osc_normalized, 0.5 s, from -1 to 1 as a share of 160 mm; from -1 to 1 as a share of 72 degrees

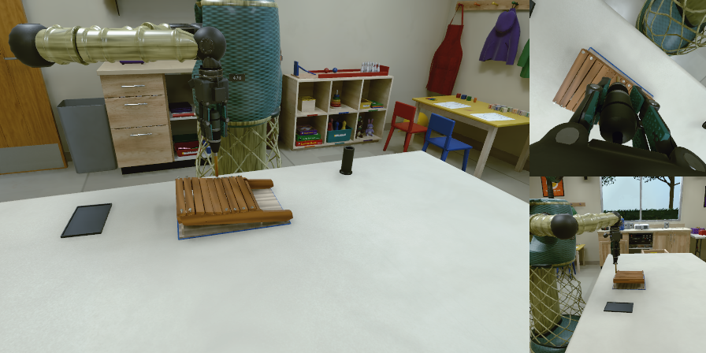R 561 -69 218, 0 0 -100, -52 85 0, 35. Base. Camera 1463 4 517, -89 8 -45, 8 100 2

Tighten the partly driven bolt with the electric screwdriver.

[0.009, 0.001, 0.002, -0.001, -0.001, 0.759, 0.55, 0.000, 0.000, 0.000]
